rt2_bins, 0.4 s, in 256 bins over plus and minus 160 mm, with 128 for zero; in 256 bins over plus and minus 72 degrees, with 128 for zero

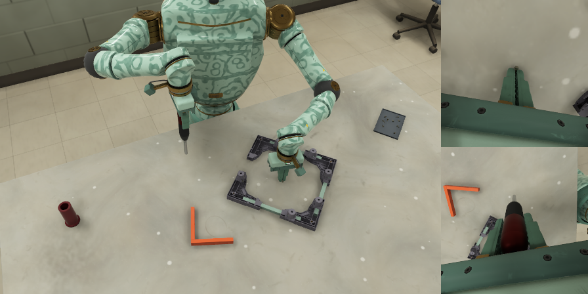R 521 -119 282, 0 0 -100, -96 -29 0, 32. L 558 210 12, 0 0 -100, 12 -99 0, 2. Base. Camera 1340 -66 1086, -66 5 -75, 7 100 0

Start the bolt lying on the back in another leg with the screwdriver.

0 128 128 128 128 128 128 255 128 128 131 128 128 128 254 128 128 128
